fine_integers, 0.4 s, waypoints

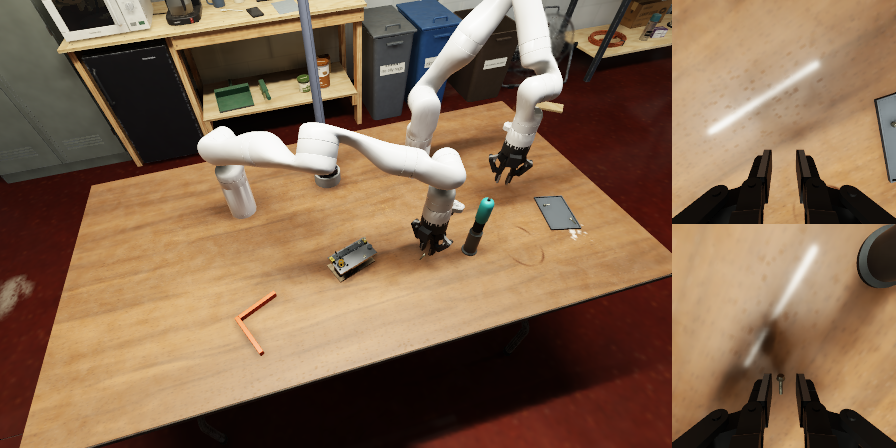R 440 208 46, 0 -1 -100, 86 50 0, 22. L 289 537 107, 0 0 -100, 55 84 0, 22. Camera 1001 -186 923, -64 13 -76, 26 96 -5
43950,20788,4622,15649,27209,-101,2225,28873,53711,10708,8973,30083,-34,2233

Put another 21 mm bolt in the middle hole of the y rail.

43943,20806,4627,15645,27214,-108,2224,31501,59583,9467,15069,27544,-1,2234
